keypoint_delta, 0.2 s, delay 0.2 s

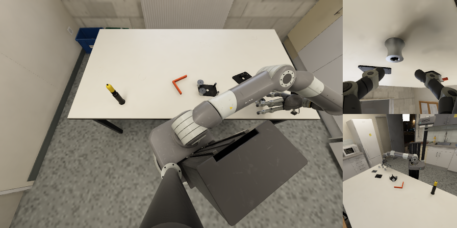R 649 684 388, -49 70 52, -77 -6 -64, 61, tips 0 -43 176, 30 125 157, 0 41 178, -30 124 157. Base. Head -30 68. Camera 764, 0 93 37, 100 0 0

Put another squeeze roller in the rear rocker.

R499502500504502503497502498t500500500i500500500m500500500r500500501
